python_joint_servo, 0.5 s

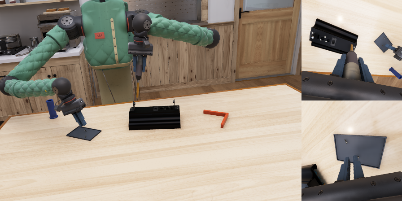R joints 49 42 -57 107 67 -81 72, 754 -141 55, 12 31 -94, -29 -90 -34, 9. L joints 75 45 -64 109 -92 99 61, 746 168 300, 1 -16 -99, -2 -99 16, 31. Torso joints 663. Base. Camera 1909 113 635, -92 8 -39, 12 99 -8
right.servo_j([0.849, 0.741, -1.000, 1.870, 1.170, -1.407, 1.252])
right.gripper.move(0.009)
left.servo_j([1.314, 0.781, -1.121, 1.899, -1.597, 1.733, 1.058])
left.gripper.move(0.031)
torso.move(0.663)
base.move(0.000, 0.000, 0.000)

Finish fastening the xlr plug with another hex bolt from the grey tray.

right.servo_j([0.942, 0.745, -1.138, 1.901, 1.080, -1.417, 0.712])
right.gripper.move(0.010)
left.servo_j([1.297, 0.884, -1.171, 1.925, -1.680, 1.787, 0.984])
left.gripper.move(0.021)
